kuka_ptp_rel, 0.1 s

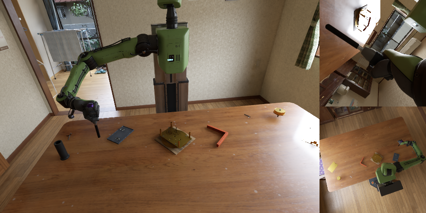R joints -24 81 82 67 -25, 468 -411 1039, 94 35 -7, -35 94 -5, 0, tips 35 65 102, 20 37 69, 5 36 68, -10 33 62. Torso joints 715. Base. Camera 1091 -133 1440, -86 3 -51, 7 100 -6

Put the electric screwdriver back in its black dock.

PTP_REL {A1 0.95, A2 -0.28, A3 -3.26, A4 0.91, A5 0.72}
